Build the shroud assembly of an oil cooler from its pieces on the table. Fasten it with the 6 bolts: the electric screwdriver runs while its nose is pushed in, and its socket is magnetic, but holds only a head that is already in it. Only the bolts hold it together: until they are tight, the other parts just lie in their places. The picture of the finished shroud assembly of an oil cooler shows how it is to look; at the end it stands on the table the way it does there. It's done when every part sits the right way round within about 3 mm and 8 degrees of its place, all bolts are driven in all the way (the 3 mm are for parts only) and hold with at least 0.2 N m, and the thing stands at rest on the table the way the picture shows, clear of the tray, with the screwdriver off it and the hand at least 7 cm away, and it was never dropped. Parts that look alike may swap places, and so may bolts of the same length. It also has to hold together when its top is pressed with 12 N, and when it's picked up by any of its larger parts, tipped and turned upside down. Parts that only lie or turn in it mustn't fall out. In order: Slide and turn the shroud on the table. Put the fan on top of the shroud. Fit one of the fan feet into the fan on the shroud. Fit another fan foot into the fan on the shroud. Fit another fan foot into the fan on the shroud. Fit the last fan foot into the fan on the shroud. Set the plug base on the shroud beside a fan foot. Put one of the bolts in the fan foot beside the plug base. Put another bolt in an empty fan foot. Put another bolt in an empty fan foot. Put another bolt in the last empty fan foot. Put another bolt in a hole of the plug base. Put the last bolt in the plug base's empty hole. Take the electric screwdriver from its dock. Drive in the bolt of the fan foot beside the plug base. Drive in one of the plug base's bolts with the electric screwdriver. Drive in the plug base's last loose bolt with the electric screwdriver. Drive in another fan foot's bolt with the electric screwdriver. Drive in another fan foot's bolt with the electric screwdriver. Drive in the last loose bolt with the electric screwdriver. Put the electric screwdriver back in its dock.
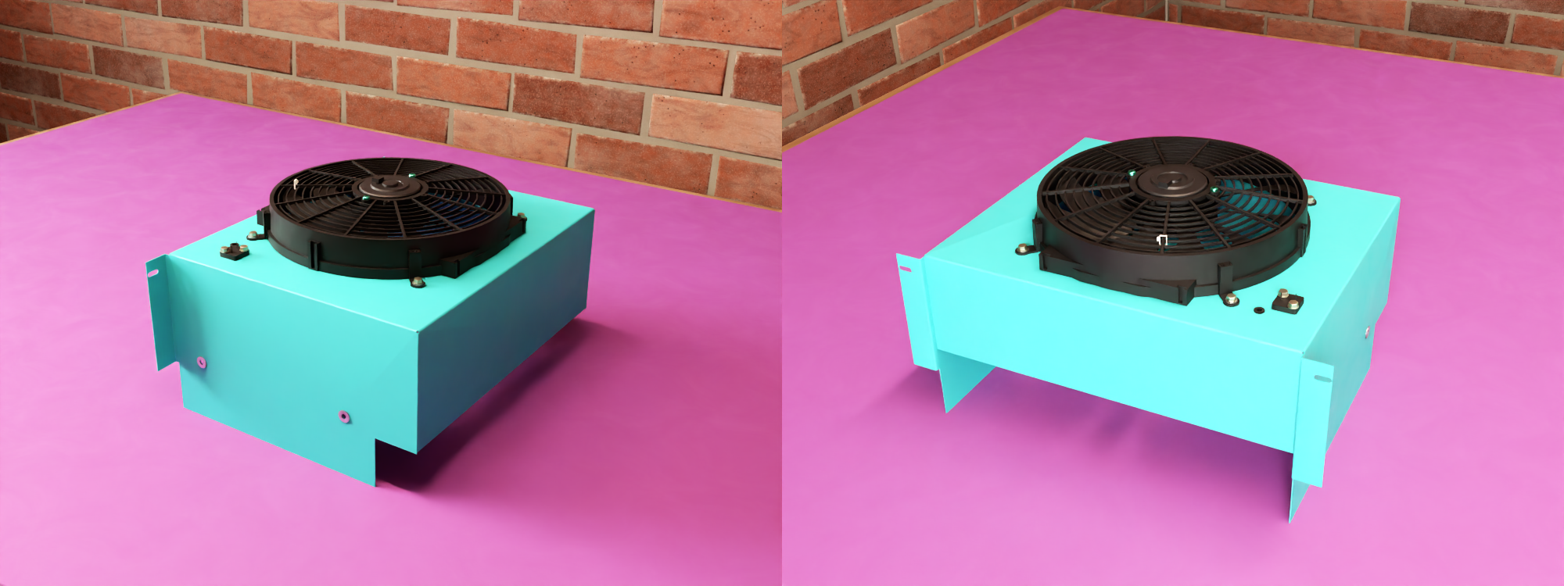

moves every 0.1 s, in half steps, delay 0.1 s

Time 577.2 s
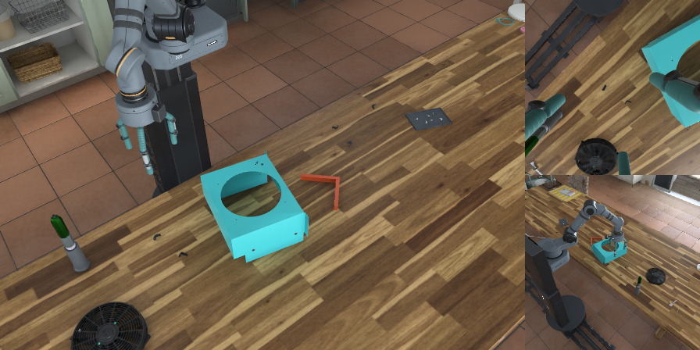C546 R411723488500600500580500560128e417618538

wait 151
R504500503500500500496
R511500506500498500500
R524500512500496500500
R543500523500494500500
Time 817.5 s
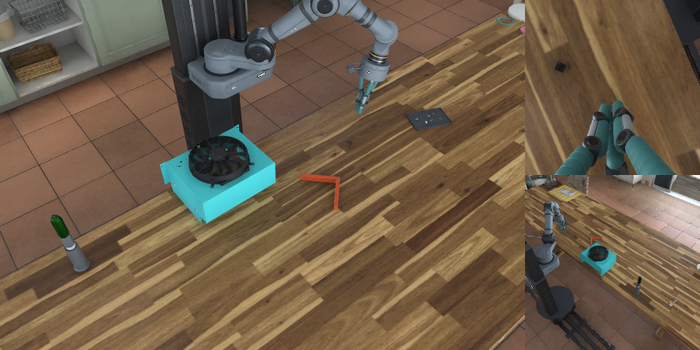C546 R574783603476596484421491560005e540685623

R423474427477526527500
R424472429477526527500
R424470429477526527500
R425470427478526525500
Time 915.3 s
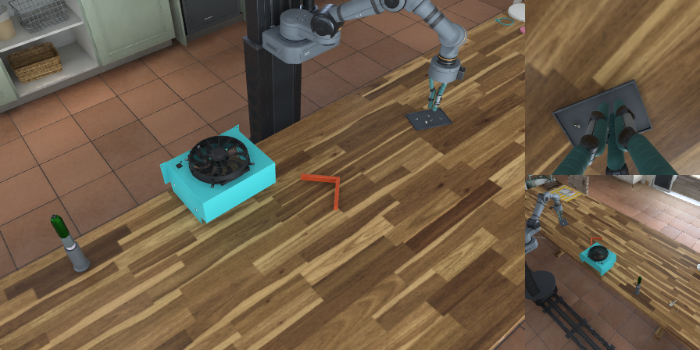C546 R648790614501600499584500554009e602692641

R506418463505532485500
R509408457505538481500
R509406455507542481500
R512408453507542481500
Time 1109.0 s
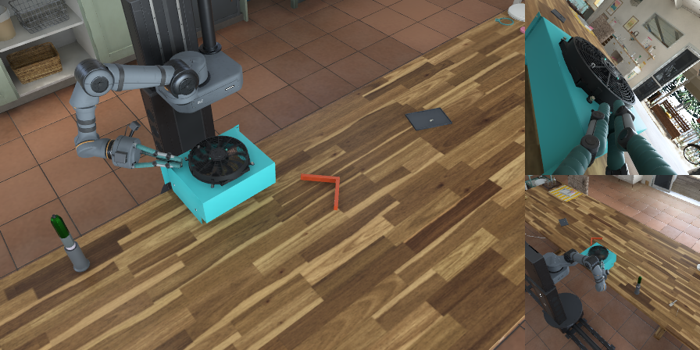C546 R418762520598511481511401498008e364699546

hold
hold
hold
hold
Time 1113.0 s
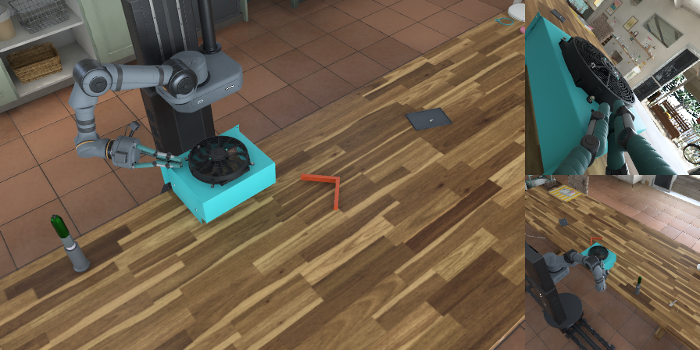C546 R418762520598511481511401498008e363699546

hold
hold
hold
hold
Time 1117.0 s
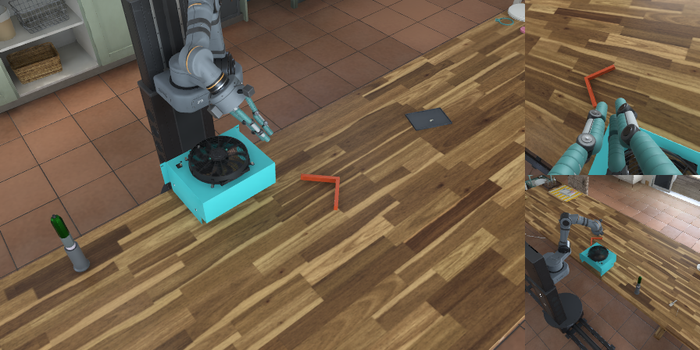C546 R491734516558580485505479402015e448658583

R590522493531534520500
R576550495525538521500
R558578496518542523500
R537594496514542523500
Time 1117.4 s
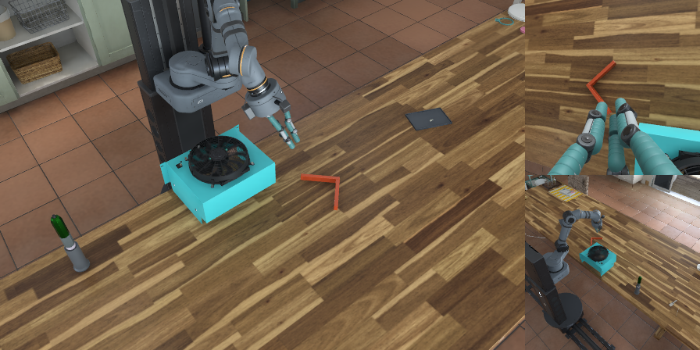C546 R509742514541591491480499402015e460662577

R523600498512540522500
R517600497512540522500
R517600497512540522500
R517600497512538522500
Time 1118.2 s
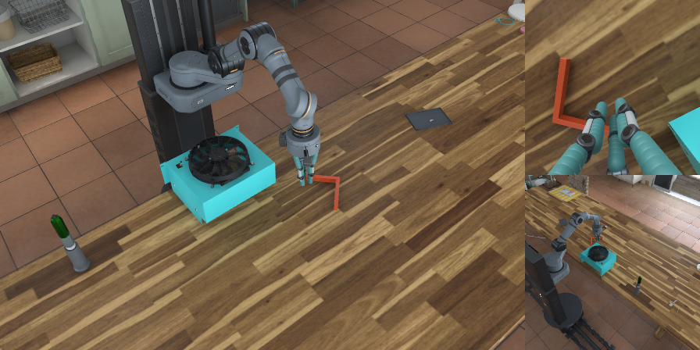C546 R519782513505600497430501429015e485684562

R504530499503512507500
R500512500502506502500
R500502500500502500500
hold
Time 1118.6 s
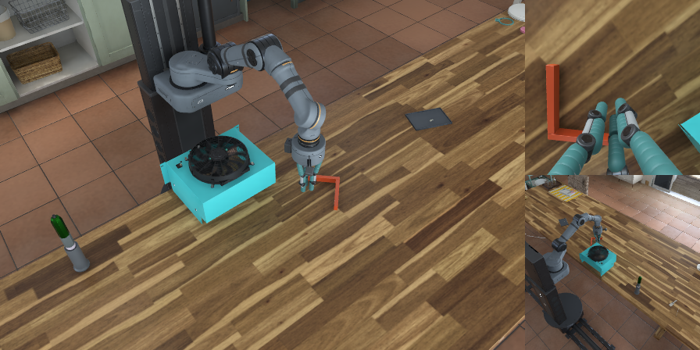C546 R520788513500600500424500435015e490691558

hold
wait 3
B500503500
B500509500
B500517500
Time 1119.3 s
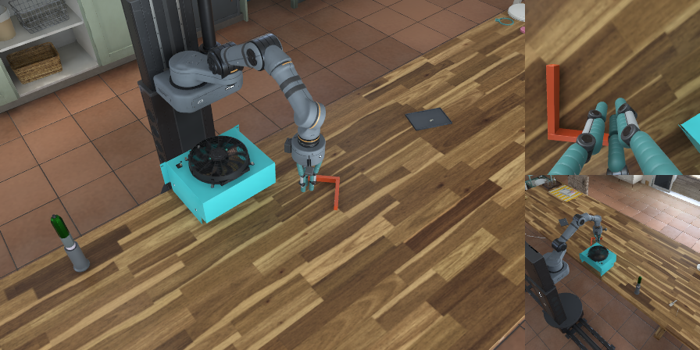C546 R520788513500600500424500435015e490691559

B501525500
B501531500
B500537500
B500543500
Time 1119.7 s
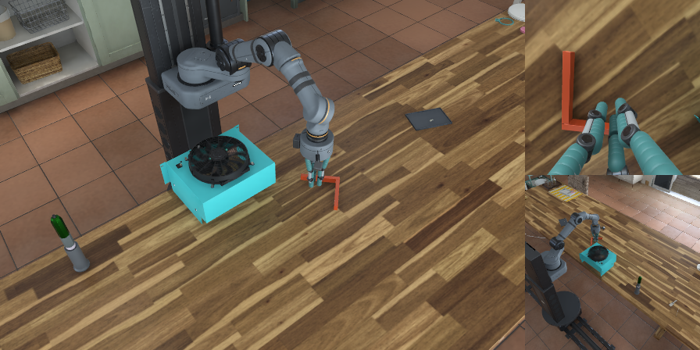C546 R528788519500600500424500435015e498691564

B501549500
B501554500
B501558500
B501562500
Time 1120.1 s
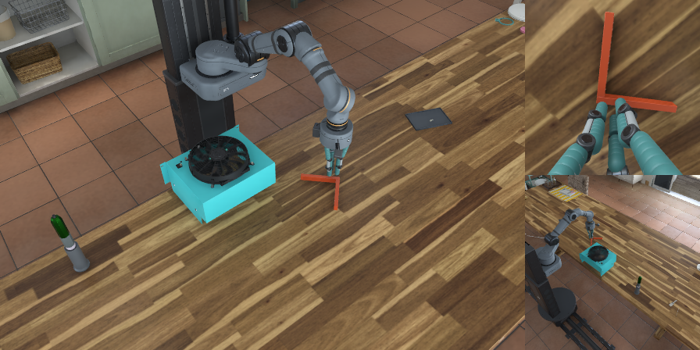C546 R545788532500600500424500435015e515691577

B501566500
B501568499
B501570499
B501571500
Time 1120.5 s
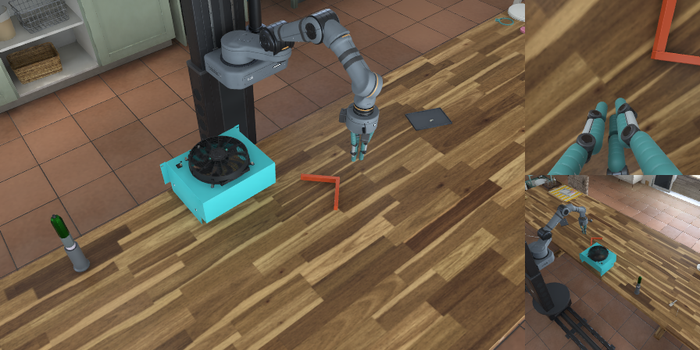C546 R568788549500600500424500435015e538691594

B501571500
B501570500
B500569500
B501568500
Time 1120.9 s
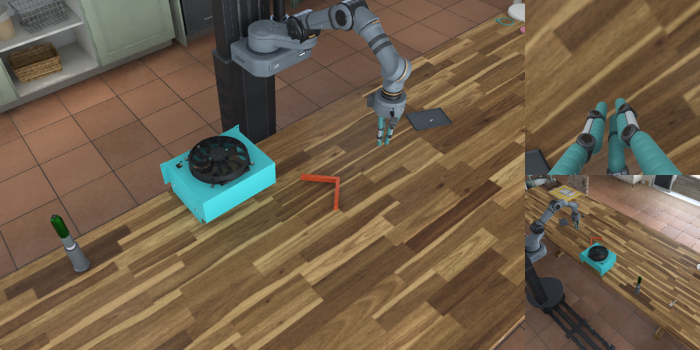C546 R593788567500600500424500435015e563691613

B501565500
B500561500
B501557500
B501553500
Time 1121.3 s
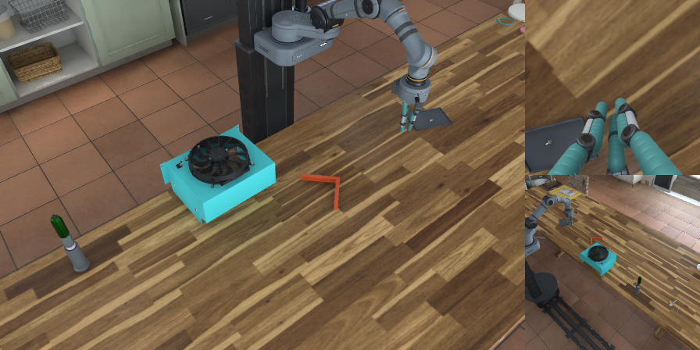C546 R617788585500600500424500435015e586691630

B501548500
B501543500
B500536500
B500530500
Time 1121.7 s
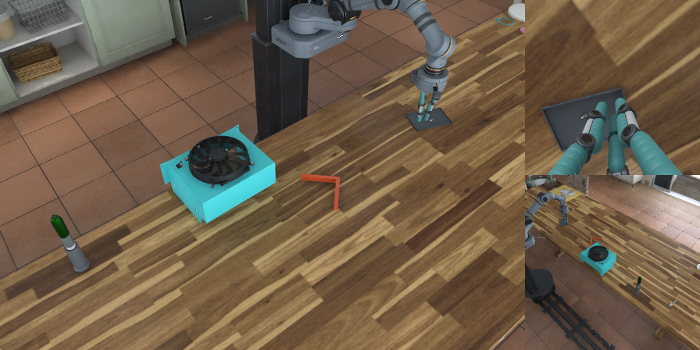C546 R634788597500600500424500435015e604691642

B500523500
B500516500
B500508500
hold
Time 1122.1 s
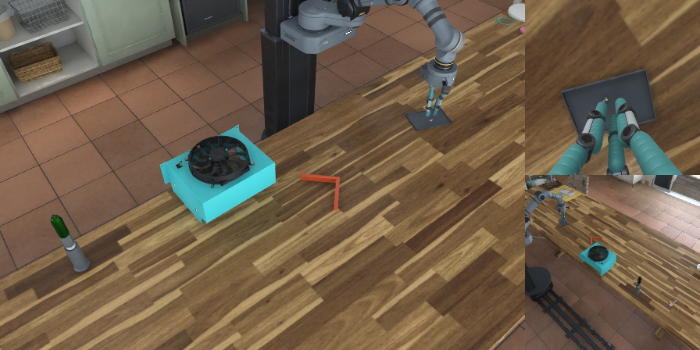C546 R643788604500600500424500435015e612691649

hold
hold
hold
hold
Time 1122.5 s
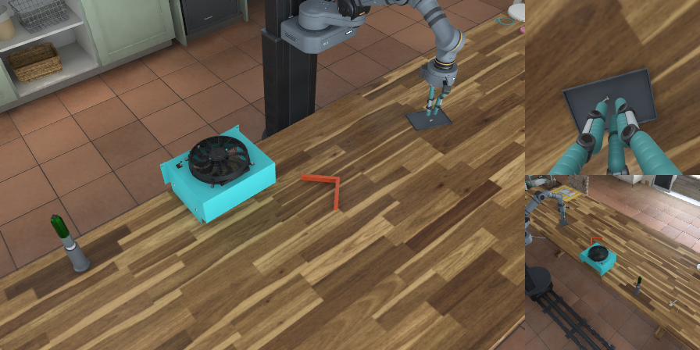C546 R643788604500600500424500435015e612691649

hold
hold
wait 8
R500504498
R501512492
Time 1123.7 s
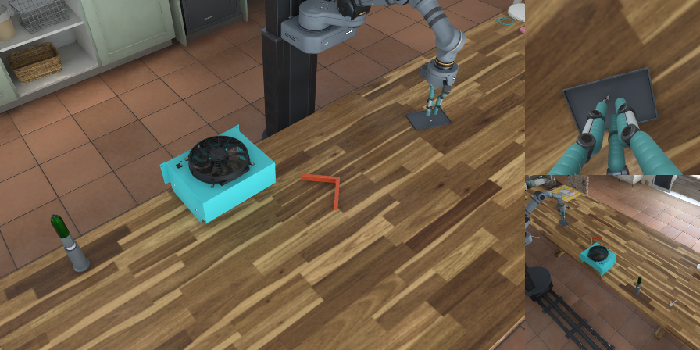C546 R643788604500600500424500435015e612691649

R502522486
R502530486
R502532490
R501522494
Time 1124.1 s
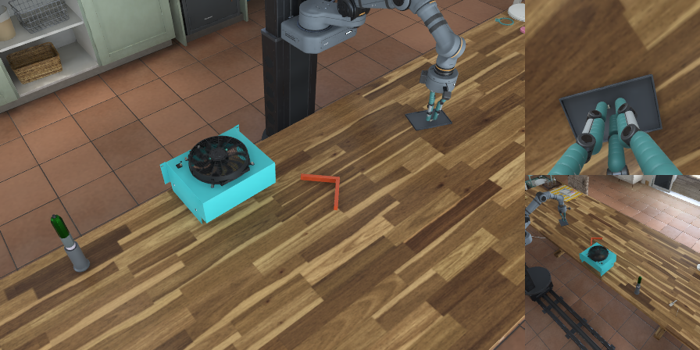C546 R643793602500600500424500435015e613694647

R501512496
hold
R500502500
hold
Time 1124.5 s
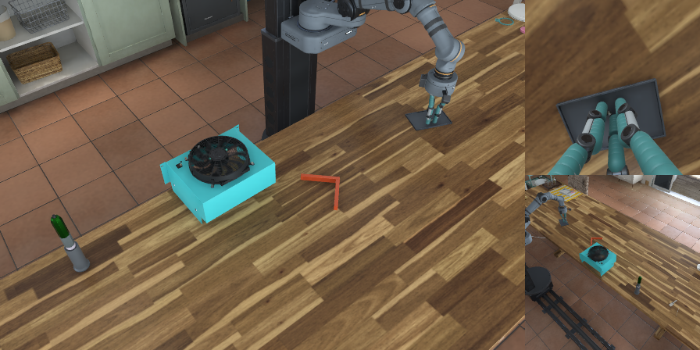C546 R643796601500600500424500435015e614697645

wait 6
R500502500
R500504500
R500504502
R500504502
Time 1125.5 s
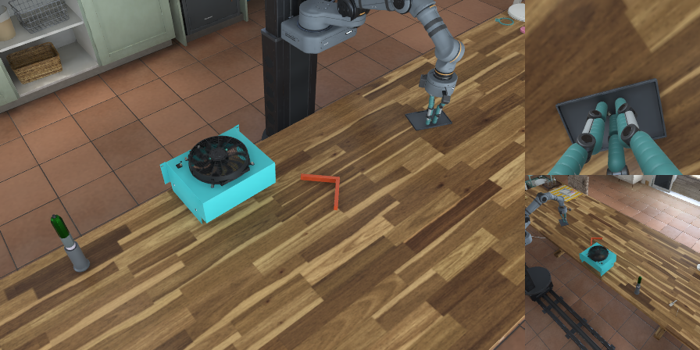C546 R643796601500600500424500435015e614697645

hold
R500504500
hold
R500500500
hold
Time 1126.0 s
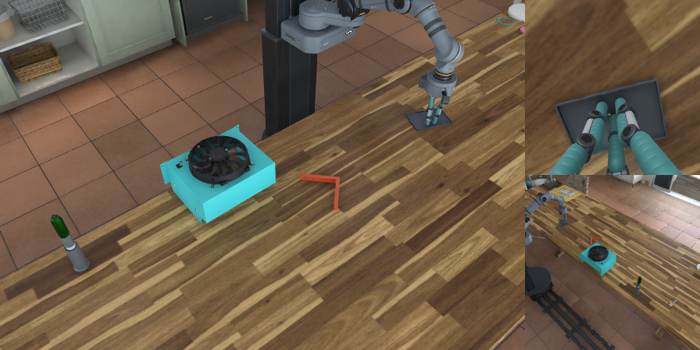C546 R643797601500600500424500435015e614697645

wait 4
R500500500500500500491
hold
hold
hold
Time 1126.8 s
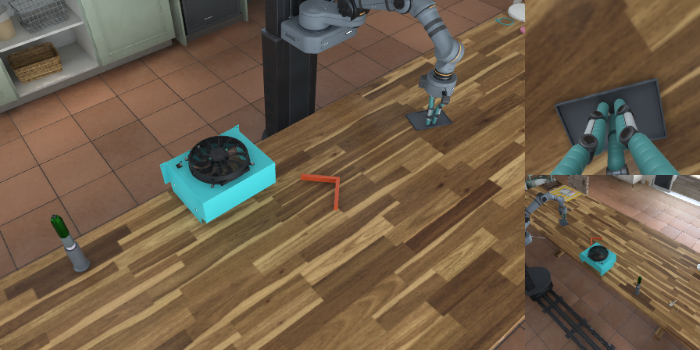C546 R643797601500600500424500435010e614697646

hold
hold
hold
hold
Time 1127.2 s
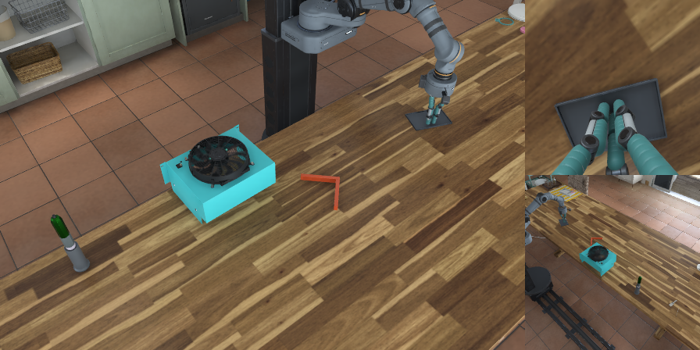C546 R643797601500600500424500435009e614697646

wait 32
R500500500500498500500
hold
hold
hold
hold
hold
hold
hold
hold
hold
hold
hold
hold
hold
hold
R500498500
R500496500
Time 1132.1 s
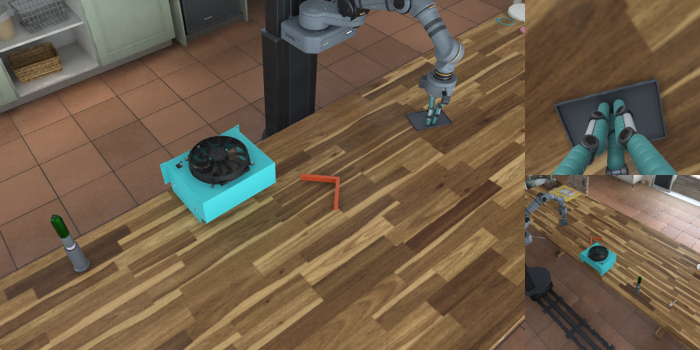C546 R643797601500600500425500434009e614697646

R500490500
R500482500
R500480500
R500484500
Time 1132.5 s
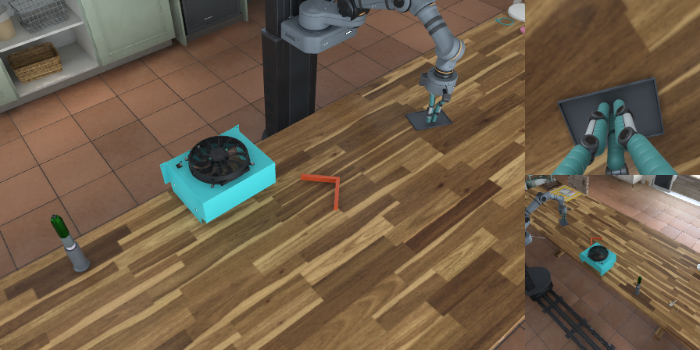C546 R643794601500600500425500434009e613696646

R500492500
hold
hold
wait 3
R500496500
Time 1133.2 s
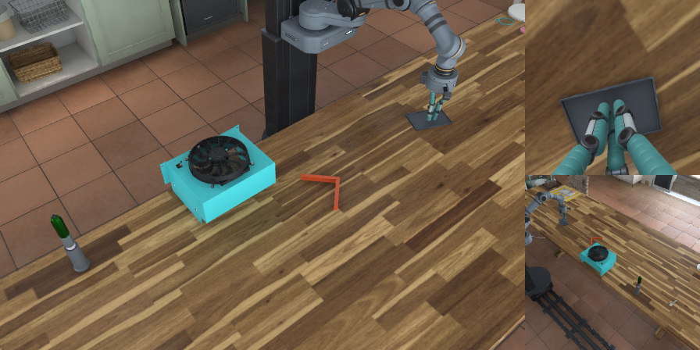C546 R643793601500600500425500434009e613695646

R498486500
R490478500498498498500
R472474499495490495500
R452474498492478488500
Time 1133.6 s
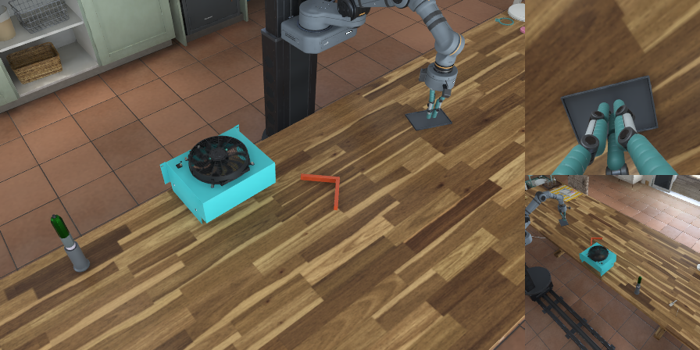C546 R642789601501600499426500433009e612692647

R432472494489464482500
R417472490486456477500
R410472491486454475500
R410470491486454475500
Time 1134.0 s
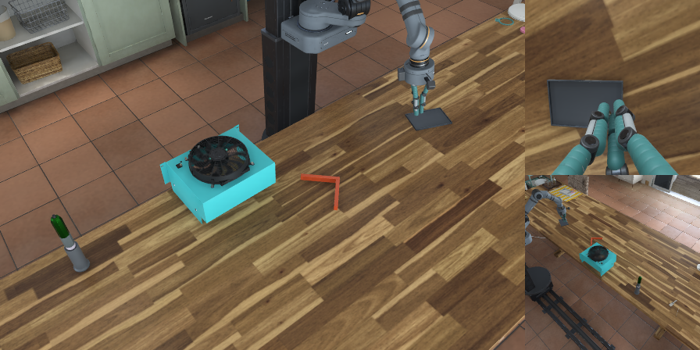C546 R626783600517598491447502415009e598680652

R410470493484452475500
R409470497484452477500
R409468497482454477500
R410470495478456476500
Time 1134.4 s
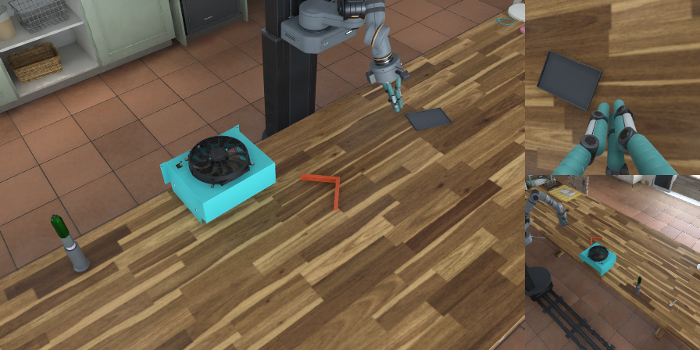C546 R606776599538592489479497402009e579672653

R410472493472458477500
R410472493467460478500
R408472492467462480500
R408472492467462480500
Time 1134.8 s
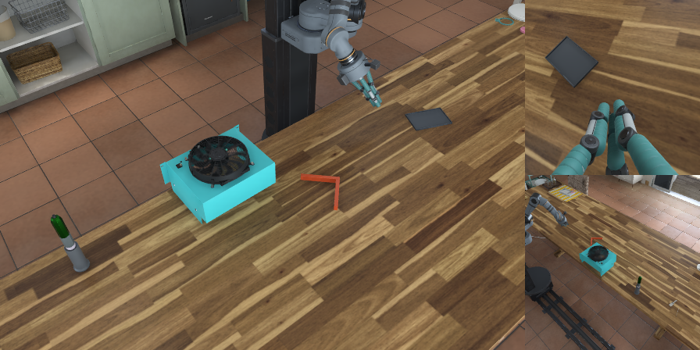C546 R586770597557581484507476403009e561670651

R408470492465460480500
R408468492465462478500
R408470494465464478500
R408470494461466479500
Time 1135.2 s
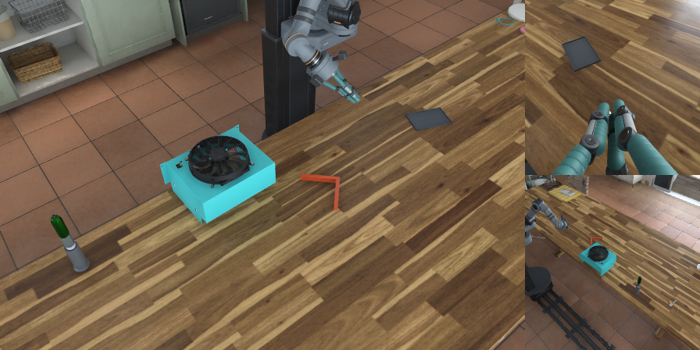C546 R566763595573566482526449418009e540674645

R408470494457472480500e402540481
R408470492452476482500
R408470494452478482500
R408472494453480480500
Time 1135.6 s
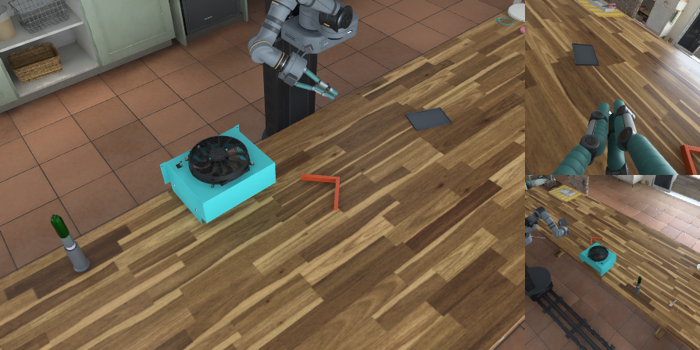C546 R545756594585548479531422446009e518682641

R408472494453480480500
R414472495454480482500
R424474495460482483500
R440480496468486486500
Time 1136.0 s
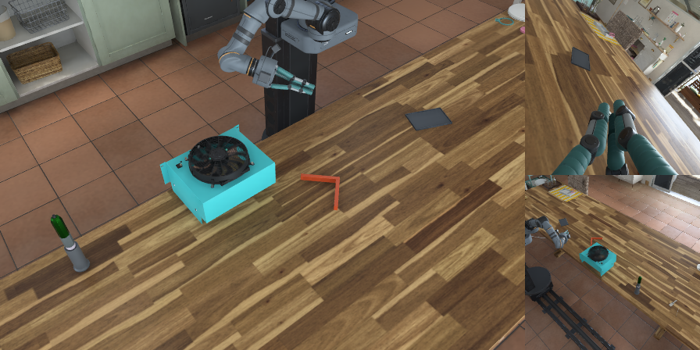C546 R525749593594528479524405481009e496692638

R460488499477490490500
R478494500487494494500
R492498499
hold
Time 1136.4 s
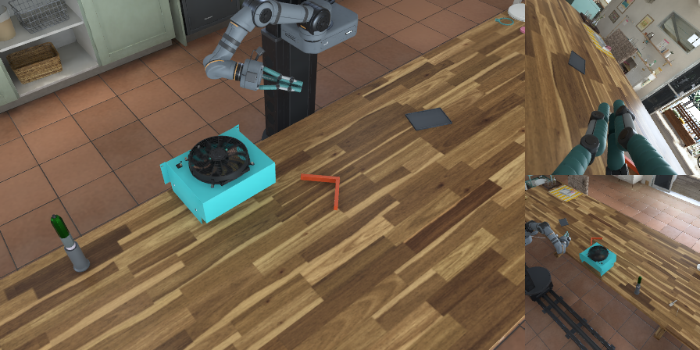C546 R517747593596519481519402496009e484698636

R502500500
hold
B501499500
B500495500
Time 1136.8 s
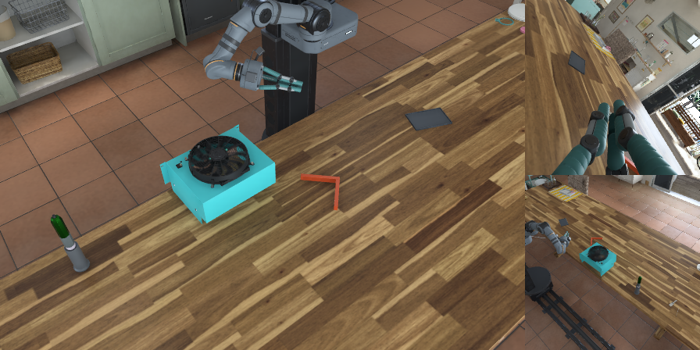C546 R517746593596519481519402496009e484698636

B499487500
B500478500
B500470500
B500463500
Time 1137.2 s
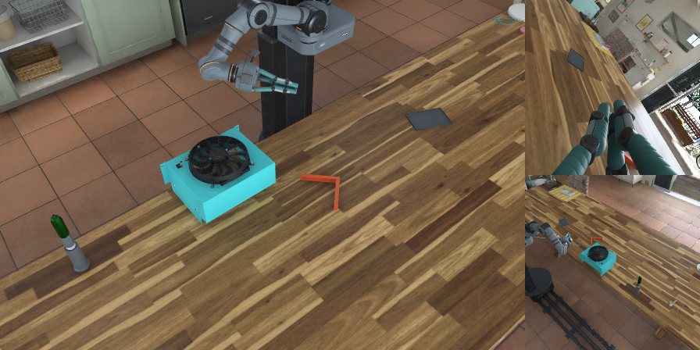C546 R512746589596519481519402496009e480698633

B500456500
B499450499
B499445499
B499440500
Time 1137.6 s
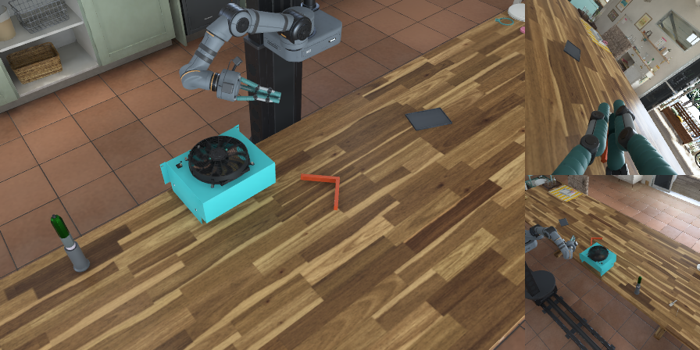C546 R495746576596519481519402496009e465698621

B499436500
B500434500
B500432500
B499430500
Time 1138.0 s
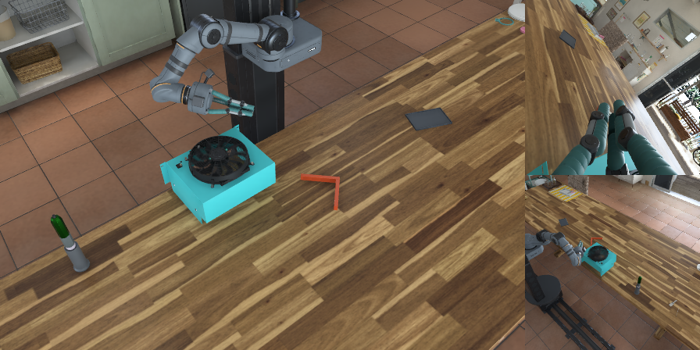C546 R473747559596519481519402496009e442698605

B499430499
B499431499
B499433500
B500436500
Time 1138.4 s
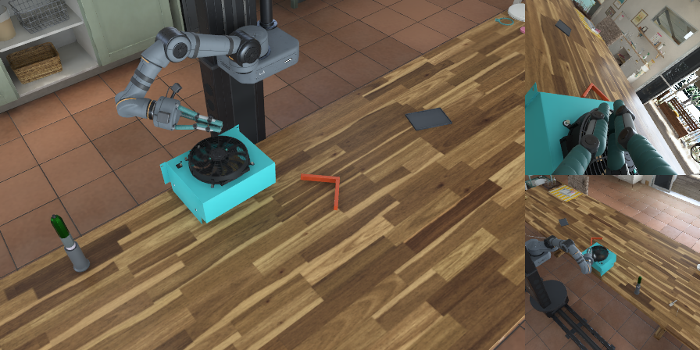C546 R447747541596519481519402496009e417698587

B499439500
B499444500
B500449499
B500456499
